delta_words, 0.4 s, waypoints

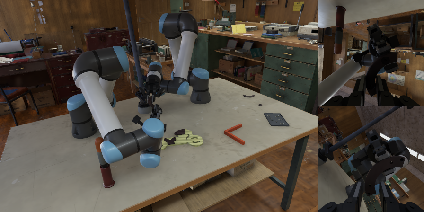R -49 464 912, 8 -25 96, 45 -85 -26, 28. L -70 414 949, -9 26 -96, 99 7 -8, 16. Camera 1445, -3 44 90, 100 7 0

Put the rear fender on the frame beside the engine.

R near 1 tipaway 0 open 1 L right 1 up 1 away 2 close 16
